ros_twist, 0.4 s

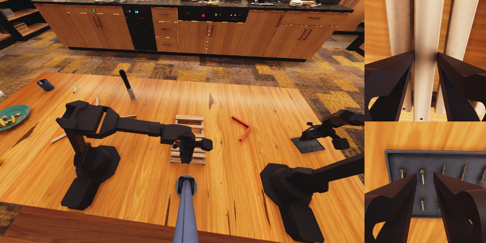R 315 -653 31, 0 0 -100, 34 -94 0, 17. L 146 16 56, 0 0 -100, 100 4 0, 22. Camera -87 8 659, 58 6 -81, 11 -99 0

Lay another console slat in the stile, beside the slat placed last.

right_twist: {linear: {x: -0.004, y: 0.000, z: -0.012}, angular: {x: 0.00, y: -0.01, z: 0.00}}
right_gripper: {position: 0.017}
left_twist: {linear: {x: 0.000, y: 0.000, z: 0.000}, angular: {x: 0.00, y: 0.00, z: 0.00}}
left_gripper: {position: 0.020}
